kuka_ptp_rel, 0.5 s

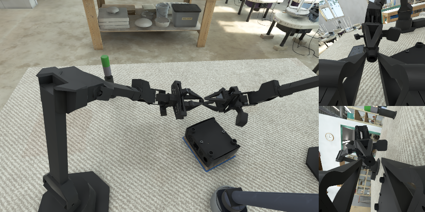R joints 42 27 114 125 65 -74, 343 -13 131, 0 100 -1, 25 -1 -97, 37. L joints 43 19 114 113 47 29, 342 16 137, 5 -97 -26, -97 2 -26, 20. Camera -121 261 625, 67 -13 -73, -14 -99 5

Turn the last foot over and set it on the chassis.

R: PTP_REL {A1 -10.43, A2 -8.67, A3 6.26, A4 -16.25, A5 -2.54, A6 8.91}
R: GRIP(48.5)
L: PTP_REL {A1 -1.75, A2 -0.64, A3 -5.34, A4 -19.64, A5 1.67, A6 2.41}
L: GRIP(15.7)
